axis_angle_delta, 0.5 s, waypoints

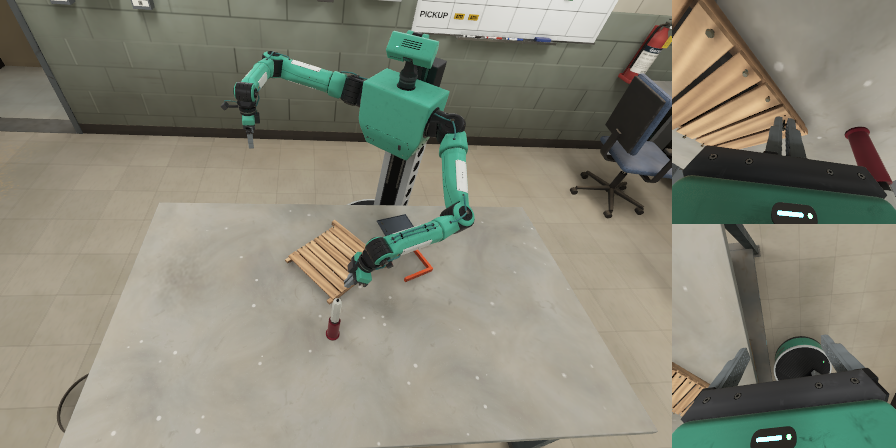R 558 -441 252, -1 0 -100, -69 -73 0, 106. L 780 259 60, 24 -31 -92, 77 64 -1, 6. Base. Camera 1427 586 1127, -58 -37 -73, -60 80 8

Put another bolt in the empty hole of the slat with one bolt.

right position: 0.0 0.1 0.0; rotation: -0.98 -0.18 0.08 0.1
left position: 0.0 0.0 -0.9; gripper: 0.0
base: 0.0 0.0 0.0
